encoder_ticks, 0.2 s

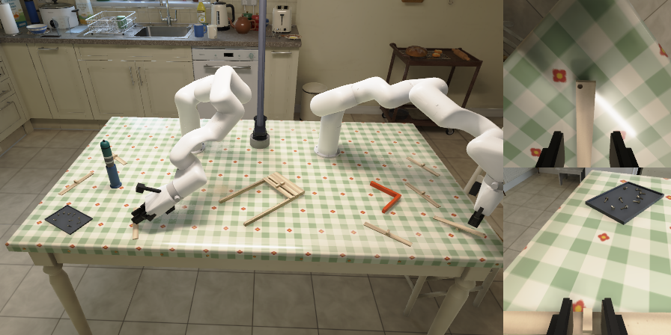R joints 66 65 -63 124 -16 21 110, 588 -428 35, 26 -82 -50, -95 -30 1, 24. L joints -38 57 -1 53 1 71 9, 602 756 86, -3 -2 -100, 74 -67 0, 38. Camera 1507 12 891, -82 -3 -57, -4 100 1
2804,2786,1333,3455,1865,2287,3302,24,1616,2699,2041,2654,2058,2861,2152,38

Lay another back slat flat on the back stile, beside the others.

2713,2627,1370,3465,1871,2275,3186,24,1616,2699,2041,2654,2058,2861,2152,38
